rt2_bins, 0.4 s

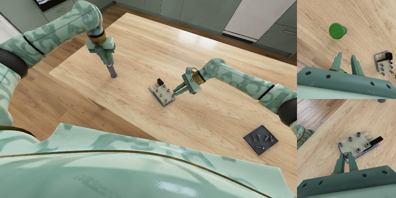R 460 -83 83, -26 61 -75, 90 44 4, 13. L 510 301 191, 0 0 -100, 19 -98 0, 29. Base. Camera 126 12 601, 45 9 -89, 19 -98 0

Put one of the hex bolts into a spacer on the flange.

0 128 129 122 128 128 128 246 128 128 128 128 128 128 188 128 128 128
